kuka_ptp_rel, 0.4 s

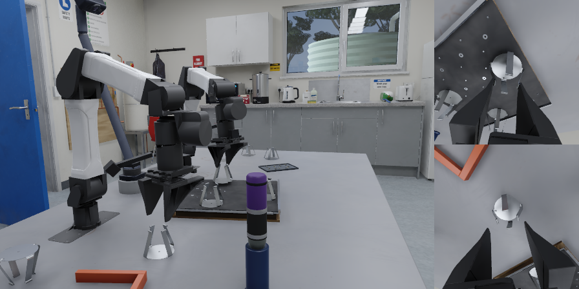R joints -6 1 110 68 90 -75, 322 -371 90, 1 1 -100, -93 37 -1, 60. L joints 42 19 86 68 92 7, 314 72 100, 10 -5 -99, 57 82 2, 43. Camera 672 -941 344, -34 93 -16, 94 34 -3

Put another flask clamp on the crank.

R: GRIP(59.5)
L: PTP_REL {A1 0.00, A2 0.12, A3 0.24, A4 -0.60, A5 0.00, A6 0.00}
L: GRIP(32.5)
